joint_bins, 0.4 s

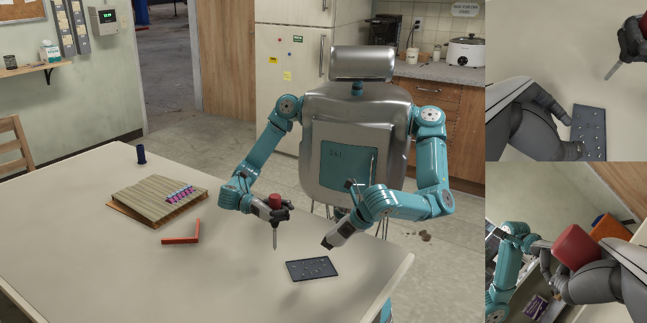R joints 35 26 -17 89 112 -69 23, 484 -83 229, -50 87 -1, 87 49 -9, 0, tips 35 65 102, 20 38 67, 5 38 66. L joints 65 12 -37 75 70 -99 34, 511 35 178, -66 -34 -67, -74 44 50, 14, tips 15 -26 124, 15 -68 125, 7 -44 74. Torso joints 267. Base. Camera 1516 233 899, -82 -39 -43, -42 91 -3

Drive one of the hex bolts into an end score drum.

129 127 127 128 127 129 129 0 128 128 128 128 128 128 128 128 128 128 129 129 128 129 128 127 38 128 128 128 128 128 128 128 128 128 128 105 48 104
